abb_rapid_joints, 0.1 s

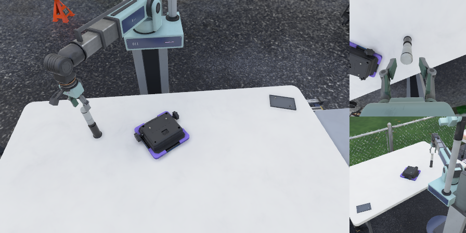R joints 28 95 92 91 0 -95 0, 619 -297 242, 0 0 -100, -46 -89 0, 56. Torso joints 685. Base. Camera 1258 71 949, -61 5 -79, 9 100 0
MoveAbsJ [27.6,94.9,91.5,91.5,0.2,-94.6,0.0], vmax, fine, tool0;
g_MoveTo 55.7;
Set_torso [685.0];
Set_base [0.0,0.0,0.0];

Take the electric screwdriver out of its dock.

MoveAbsJ [27.6,94.1,91.2,91.2,0.2,-93.7,0.0], vmax, fine, tool0;
